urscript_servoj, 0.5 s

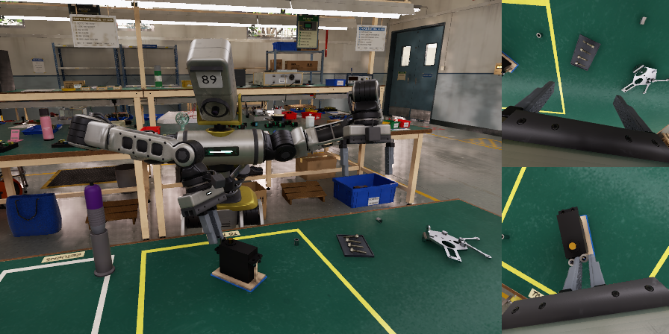R joints 114 27 -106 101 -77 63 21, 464 -25 856, 22 27 -94, 77 -64 0, 14. L joints 149 75 -118 107 -75 102 -149, 385 379 981, 25 0 -97, -1 100 -1, 110. Torso joints 228. Base. Camera 1174 -16 1234, -95 10 -28, 11 99 -1
servoj([1.9902, 0.4779, -1.8544, 1.7708, -1.3448, 1.0929, 0.3698]) # right
rq_move(224) # right
servoj([2.6037, 1.3108, -2.0534, 1.8612, -1.3050, 1.7832, -2.6028]) # left
rq_move(0) # left
set_torso([0.228])
set_base([0.000, 0.000, 0.0000])

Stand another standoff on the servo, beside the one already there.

servoj([1.9861, 0.4942, -1.8652, 1.7971, -1.3638, 1.0809, 0.3899]) # right
rq_move(233) # right
set_base([0.000, 0.000, 0.0002])
